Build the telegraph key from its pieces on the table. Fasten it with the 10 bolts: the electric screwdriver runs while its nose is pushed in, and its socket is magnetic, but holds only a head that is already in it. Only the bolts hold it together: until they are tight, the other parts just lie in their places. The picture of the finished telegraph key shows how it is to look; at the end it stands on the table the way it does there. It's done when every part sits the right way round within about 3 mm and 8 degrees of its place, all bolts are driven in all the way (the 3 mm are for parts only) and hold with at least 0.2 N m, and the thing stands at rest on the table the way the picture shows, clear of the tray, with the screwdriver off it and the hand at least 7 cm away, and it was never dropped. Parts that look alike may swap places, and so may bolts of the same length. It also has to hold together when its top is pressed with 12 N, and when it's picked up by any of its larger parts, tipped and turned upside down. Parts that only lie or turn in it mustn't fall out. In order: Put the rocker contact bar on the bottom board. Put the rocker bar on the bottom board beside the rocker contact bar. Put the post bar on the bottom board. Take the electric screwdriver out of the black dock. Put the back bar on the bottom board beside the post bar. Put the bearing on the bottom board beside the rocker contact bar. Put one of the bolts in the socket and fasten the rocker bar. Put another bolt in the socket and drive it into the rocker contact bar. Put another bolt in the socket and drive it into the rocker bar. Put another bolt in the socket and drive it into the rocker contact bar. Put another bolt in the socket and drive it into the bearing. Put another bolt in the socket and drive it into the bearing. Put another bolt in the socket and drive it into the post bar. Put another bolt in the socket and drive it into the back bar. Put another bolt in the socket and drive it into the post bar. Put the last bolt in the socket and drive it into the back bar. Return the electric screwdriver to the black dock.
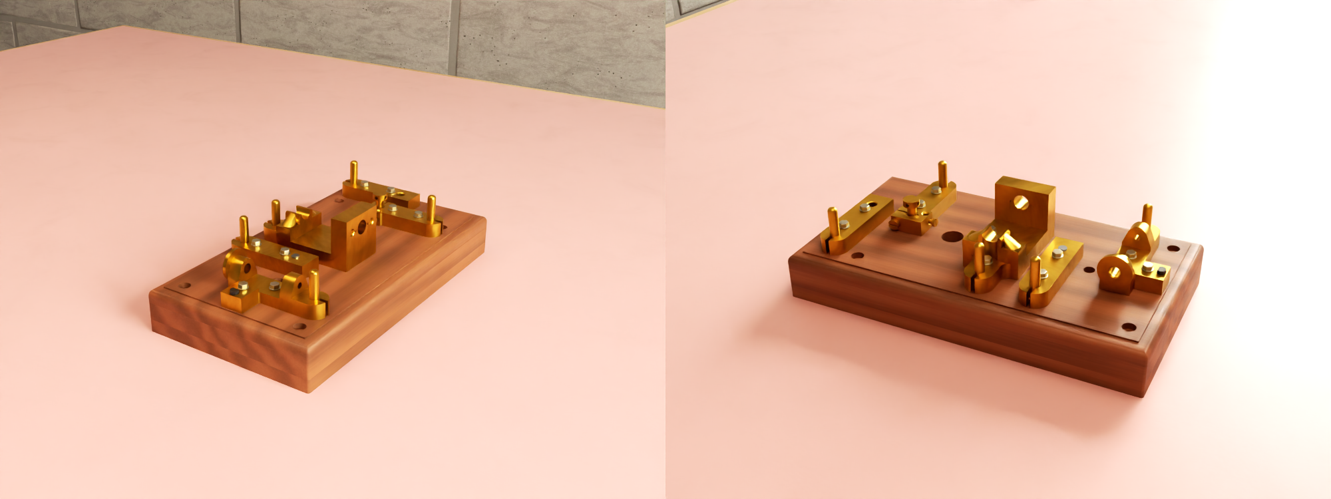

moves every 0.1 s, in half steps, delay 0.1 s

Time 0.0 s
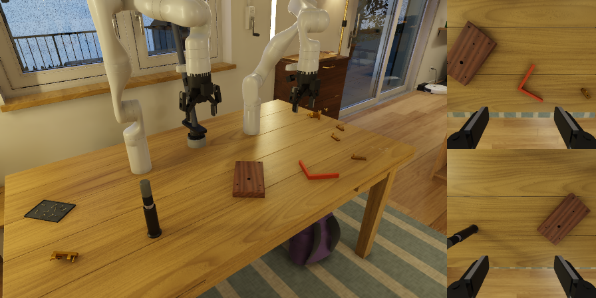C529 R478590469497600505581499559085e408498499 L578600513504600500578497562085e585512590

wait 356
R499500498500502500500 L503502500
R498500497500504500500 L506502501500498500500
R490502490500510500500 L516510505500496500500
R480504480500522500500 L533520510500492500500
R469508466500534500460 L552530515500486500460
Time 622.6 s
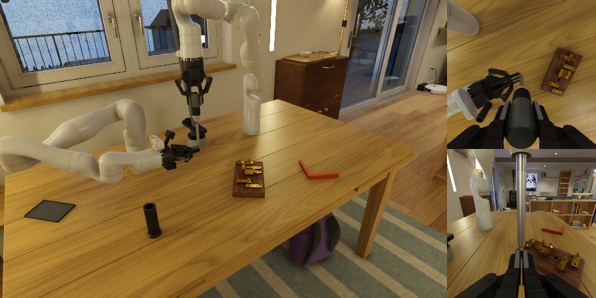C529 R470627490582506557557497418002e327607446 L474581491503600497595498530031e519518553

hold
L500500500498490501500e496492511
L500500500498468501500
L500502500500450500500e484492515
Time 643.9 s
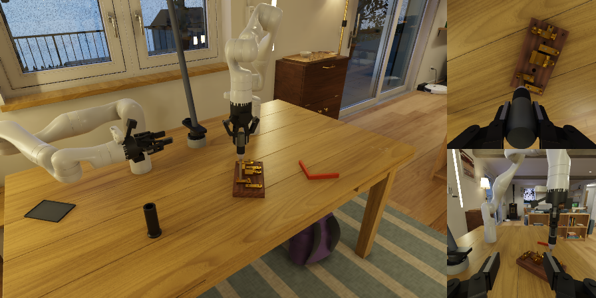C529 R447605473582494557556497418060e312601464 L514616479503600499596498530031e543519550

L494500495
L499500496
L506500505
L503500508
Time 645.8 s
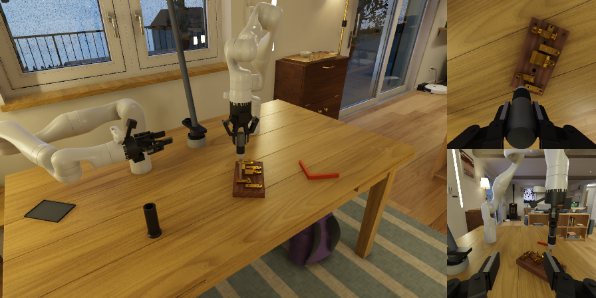C529 R447605473582494557556497418060e312601464 L514617480503600497596498530031e542518551

hold
L500510500
hold
L500510500
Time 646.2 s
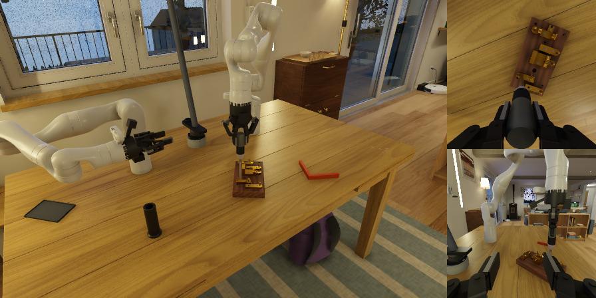C529 R447605473582494557556497418060e312601464 L514617480503600497596498529031e542518551

hold
L498508501
hold
L500508500
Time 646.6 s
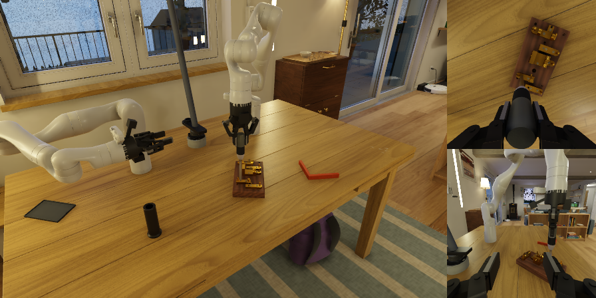C529 R447605473582494557556497418060e312601464 L514617480503600498595497530031e542518551

hold
L501510502
hold
L498510501
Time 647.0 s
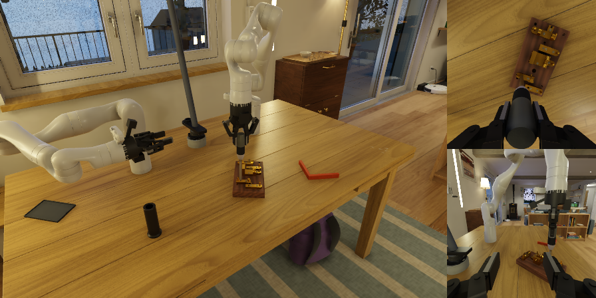C529 R447605473582494557556497418060e312601464 L514617480503600498596498530031e543518551

hold
hold
L500508500
hold
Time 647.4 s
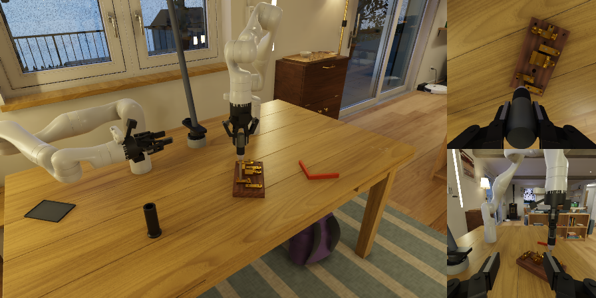C529 R447605473582494557556497418060e312601464 L514618480503600498595498530031e542518551

L500510500
hold
hold
L498508501
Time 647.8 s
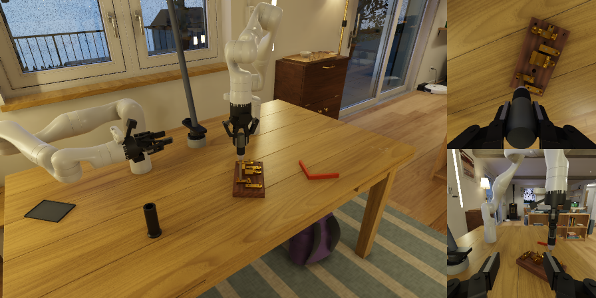C529 R447605473582494557556497418060e312601464 L514618480503600498596498530031e543518551

hold
L499508498
hold
L499510498
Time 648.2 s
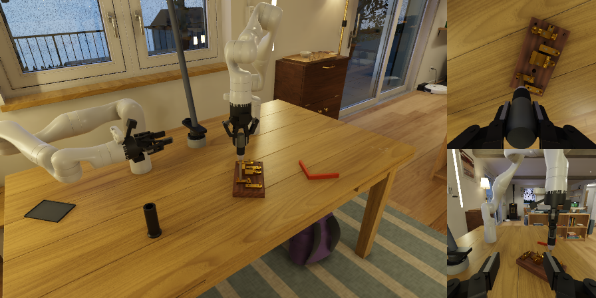C529 R447605473582494557556497418060e312601464 L514618480503600498596498530031e543518551

L498510501
hold
hold
hold
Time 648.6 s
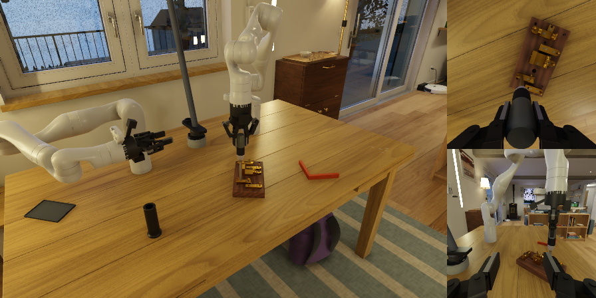C529 R447605473582494557556497418060e312601464 L514618480503600498595497530031e542519551

L499510498
L500510500
hold
L500508500
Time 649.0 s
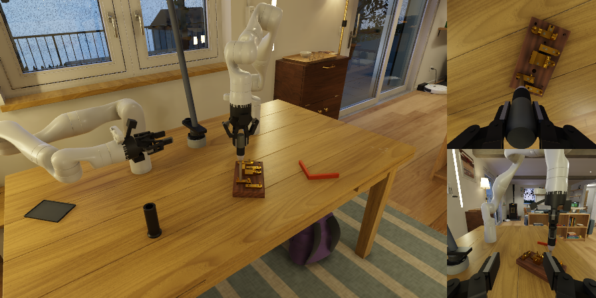C529 R447605473582494557556497418060e312601464 L514618480503600498596497530031e542519550

hold
hold
hold
L498508501
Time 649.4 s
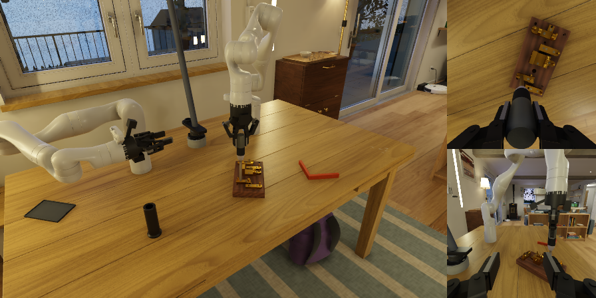C529 R447605473582494557556497418060e312601464 L514618480503600498596498530031e543519550

hold
hold
L500510500
hold
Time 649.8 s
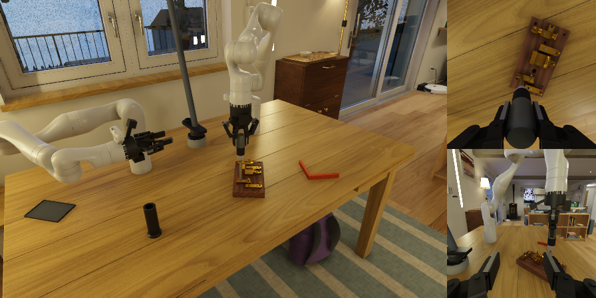C529 R447605473582494557556497418060e312601464 L514618480503600498596498530031e543519551

hold
L500510500
hold
hold
